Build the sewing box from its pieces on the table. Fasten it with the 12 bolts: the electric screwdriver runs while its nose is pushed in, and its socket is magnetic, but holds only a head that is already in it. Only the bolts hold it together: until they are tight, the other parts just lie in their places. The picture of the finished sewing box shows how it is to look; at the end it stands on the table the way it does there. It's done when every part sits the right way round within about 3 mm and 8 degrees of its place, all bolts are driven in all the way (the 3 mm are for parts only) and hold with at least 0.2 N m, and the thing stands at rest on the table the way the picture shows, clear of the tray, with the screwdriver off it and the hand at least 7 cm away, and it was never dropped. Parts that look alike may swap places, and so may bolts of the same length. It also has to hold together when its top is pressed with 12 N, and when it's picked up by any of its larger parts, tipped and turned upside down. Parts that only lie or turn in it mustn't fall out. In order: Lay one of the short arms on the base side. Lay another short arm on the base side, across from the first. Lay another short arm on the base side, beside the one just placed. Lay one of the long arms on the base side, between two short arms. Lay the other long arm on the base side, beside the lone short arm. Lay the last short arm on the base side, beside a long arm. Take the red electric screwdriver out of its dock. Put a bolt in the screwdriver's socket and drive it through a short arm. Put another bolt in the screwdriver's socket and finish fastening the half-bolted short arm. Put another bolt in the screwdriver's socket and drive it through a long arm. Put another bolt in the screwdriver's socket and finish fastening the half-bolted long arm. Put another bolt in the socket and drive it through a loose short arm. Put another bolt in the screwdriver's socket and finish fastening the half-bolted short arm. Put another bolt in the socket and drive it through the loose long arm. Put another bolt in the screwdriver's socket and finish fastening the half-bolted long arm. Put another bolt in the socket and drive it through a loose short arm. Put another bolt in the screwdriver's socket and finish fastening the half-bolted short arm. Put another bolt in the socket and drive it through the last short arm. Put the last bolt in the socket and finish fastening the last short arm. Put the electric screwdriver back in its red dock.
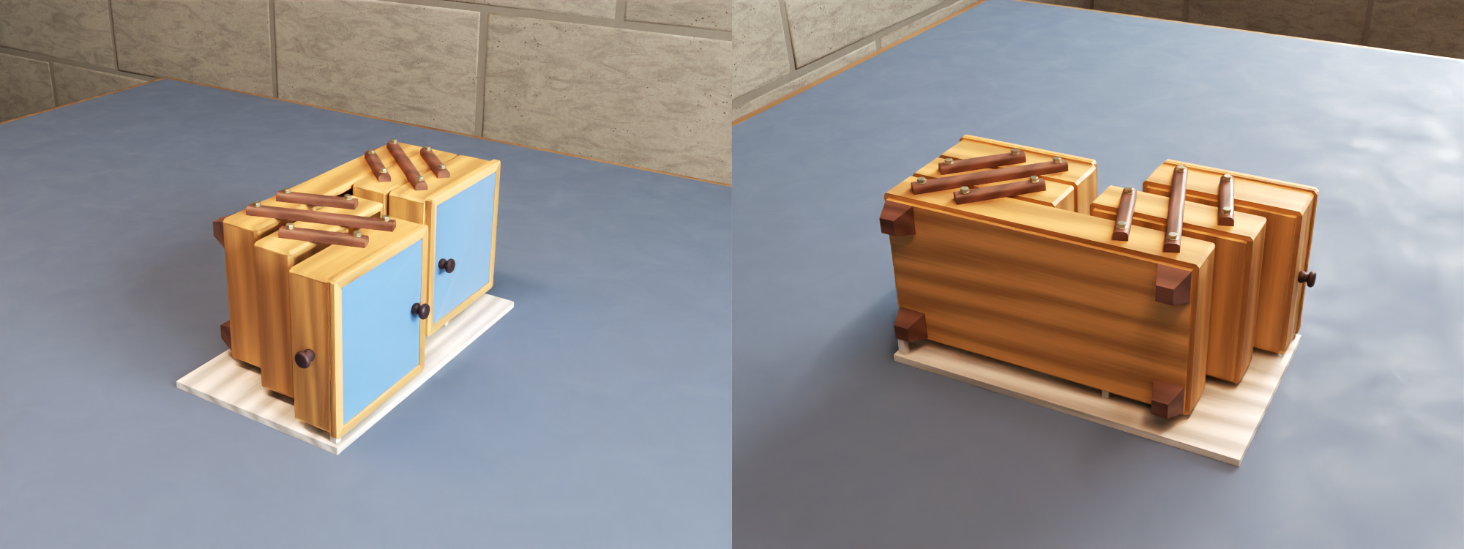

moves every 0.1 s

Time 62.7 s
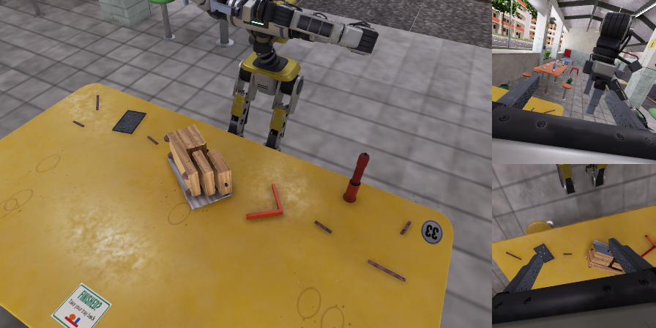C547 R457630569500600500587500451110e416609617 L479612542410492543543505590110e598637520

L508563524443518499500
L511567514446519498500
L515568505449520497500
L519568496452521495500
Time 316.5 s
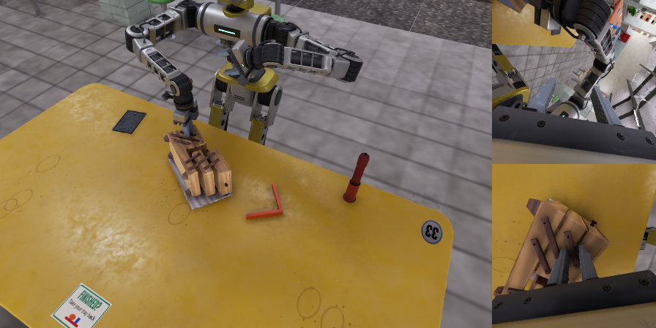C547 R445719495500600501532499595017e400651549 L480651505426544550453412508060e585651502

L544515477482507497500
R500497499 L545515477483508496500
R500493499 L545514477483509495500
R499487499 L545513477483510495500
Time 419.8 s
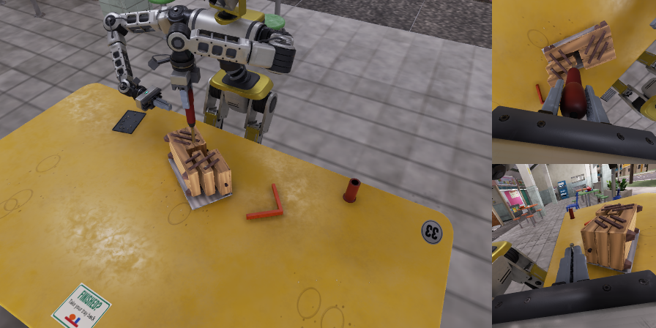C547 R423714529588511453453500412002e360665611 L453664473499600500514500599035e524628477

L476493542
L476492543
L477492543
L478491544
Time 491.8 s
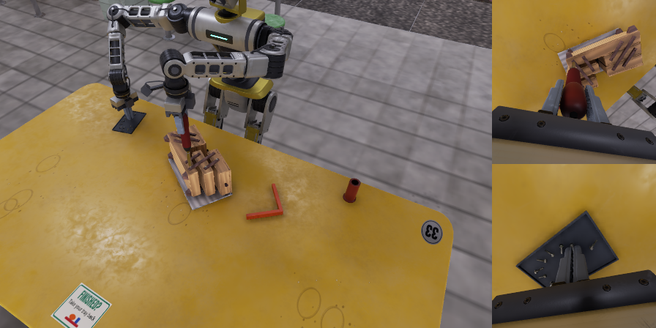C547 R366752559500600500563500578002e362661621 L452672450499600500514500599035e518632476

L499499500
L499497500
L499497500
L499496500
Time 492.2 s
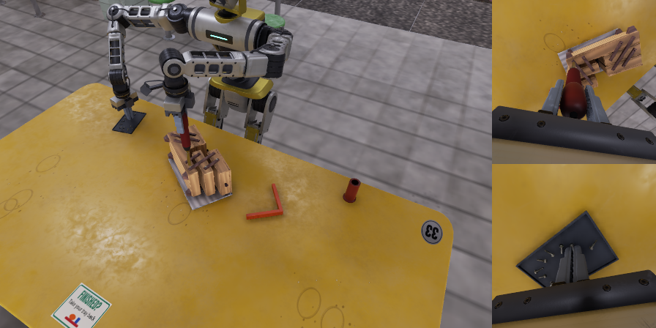C547 R366752559500600500563500578002e362661622 L451672450499600500514500599035e517632476

hold
L499499501
L499501501
L500501500
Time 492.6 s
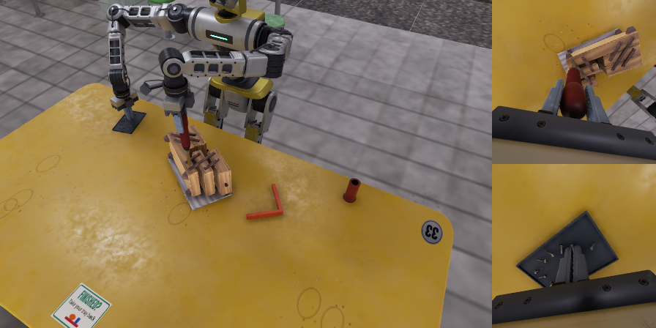C547 R366752559500600500563500578002e362660622 L451672450499600500514500599035e517632476

L500501500
L500502500
L500502500
L500503499
L500504499
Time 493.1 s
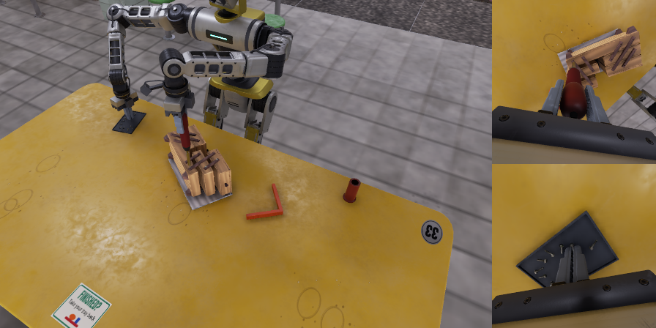C547 R366752559500600500563500578002e362660621 L451672450499600500514500599035e517632476

L500504500
L500504500
L500504500
hold
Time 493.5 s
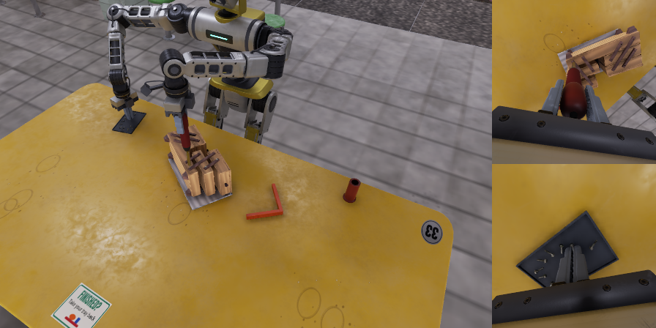C547 R366752559500600500563500578002e362660621 L451672450499600499514501599035e517632476

hold
hold
hold
hold
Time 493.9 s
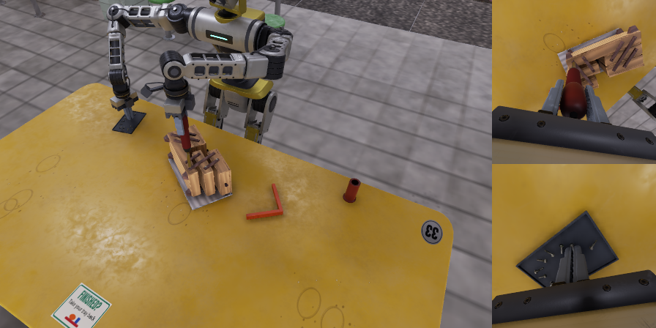C547 R366752559500600500563500578002e362661622 L451674450499600500514501599035e518633476

hold
hold
hold
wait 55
R499500500 L500500500
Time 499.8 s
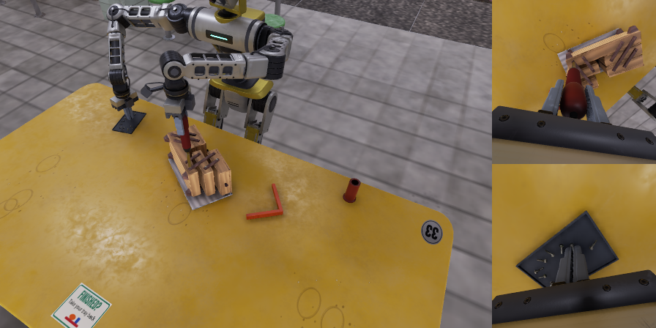C547 R366752559500600500563500578002e362660622 L451674450499600500514501599035e518633476

R500496500 L500501500
R500489500 L500503500
R500481501499498500500 L500504500
R501477500497494498500 L499506500
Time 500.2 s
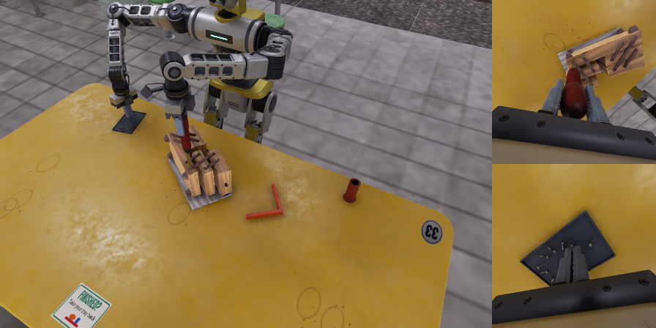C547 R366748560500600499562501578002e363659624 L451674450500600499514501599035e518633476

R501475498495489497500 L499508500
R503474496492482496500 L500508500
R506475496490476495500
R507476495489473494500 L500506499
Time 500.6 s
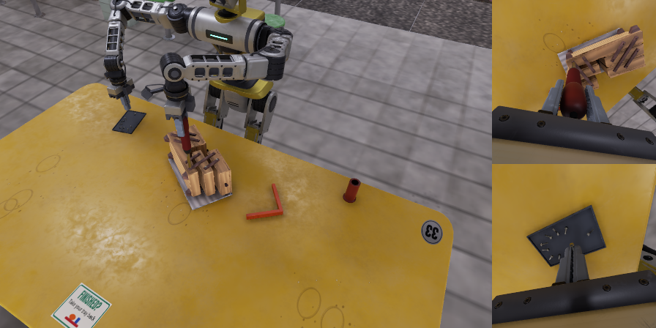C547 R367737559507599489541507591002e365654631 L451675450500600499514501599035e518633475

R507475494488472494500
R506475495487472494500
R506475495487473495500
R507476494486473496500 L500506500
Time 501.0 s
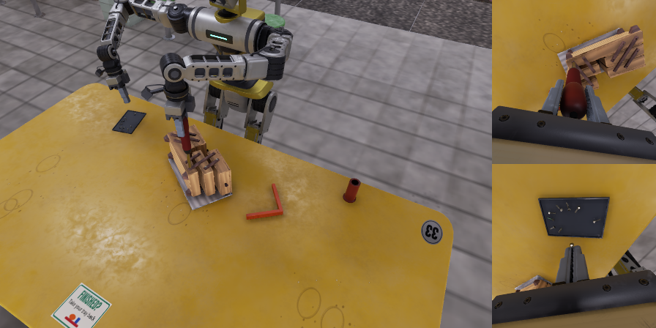C547 R370726557522595477504523597002e369651637 L451675450500600499514501599035e518634475

R509478494485474497500
R512483493484475498500
R515488491482476500500e505502507 L500506500
R519493489480476501500
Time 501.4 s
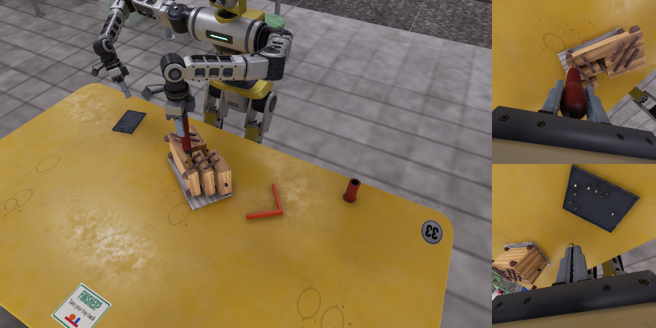C547 R375719553535587465470545584002e371650640 L451675450499600499514501599035e518634476

R522496488480476501500
R523497487480477501500 L499506500
R524498487479478502500
R525498487477479504500
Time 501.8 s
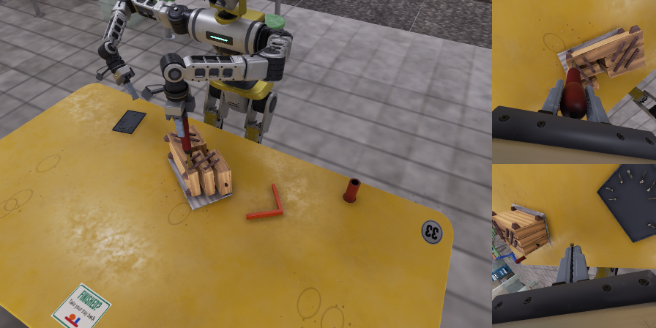C547 R385717548547576455445565552002e371651640 L451676450500600499514501599035e518634476

R525497487476481505500 L500506500
R524497487476482505500
R524497487475482506500
R524497487474483506500 L499507500
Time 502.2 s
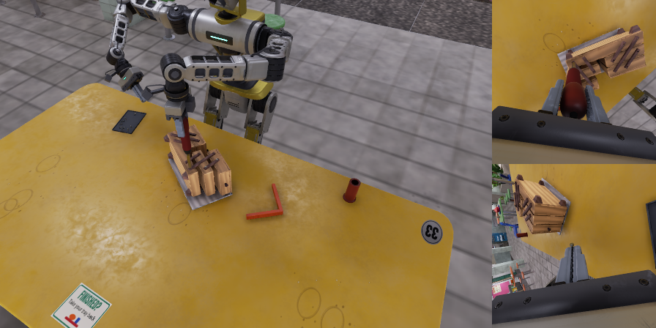C547 R395716543555561444431571510002e370653639 L451676450500600499514501599035e518634476

R524497487475483506500
R524498488475484507500 L500507500
R523498488474485508500
R522498488473487508500
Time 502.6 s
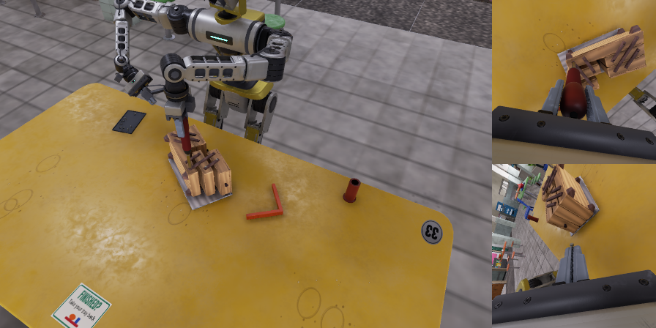C547 R406715538564545438427560468002e367655635 L451676450500600499514501599035e518634476

R522497488472489508500e491503483
R522497488472490509500
R523498488472491509500
R522499489473492509500e492509477
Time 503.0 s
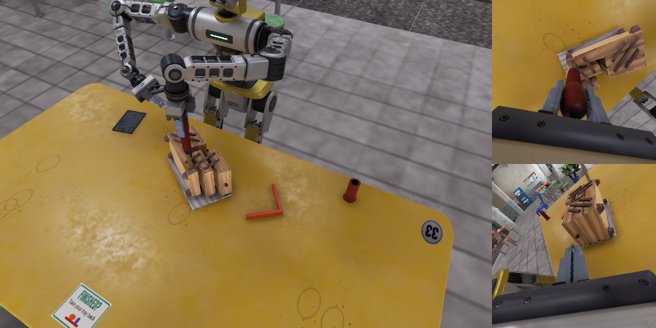C547 R416714532570527433428531437002e364658627 L451676450499600499514501599035e518634475

R520499490474494508500 L499507500
R516499492478496507500
R510500494485497505500
R505500496492498503500 L500507500
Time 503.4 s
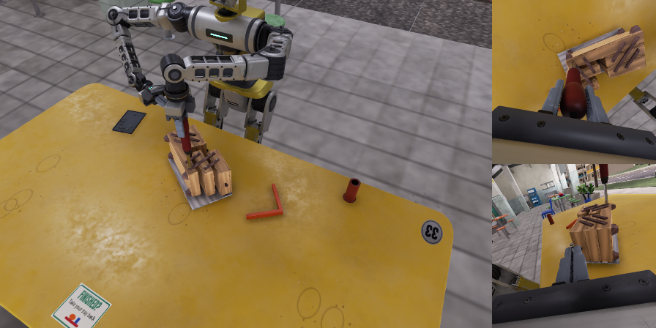C547 R423713529572513432431503427002e362662619 L451676450500600499514501599035e518633475

hold
R501500499
hold
hold
